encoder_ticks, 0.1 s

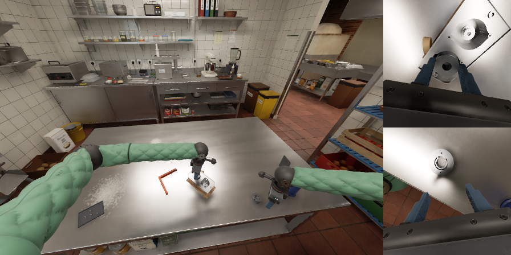R joints 77 88 -115 131 62 -63 3, 427 -472 821, -1 0 -100, 73 -68 -1, 72. L joints 69 18 -96 104 66 -86 -26, 622 -110 836, 2 5 -100, -91 42 0, 48. Torso joints 757. Camera 149 -17 1533, 81 -10 -58, -13 -99 0
2920,3048,742,3538,2753,1336,2084,72,2839,2255,960,3234,2804,1066,1750,48,757

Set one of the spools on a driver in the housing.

2920,3048,742,3538,2753,1336,2084,72,2836,2257,960,3233,2802,1071,1748,38,757
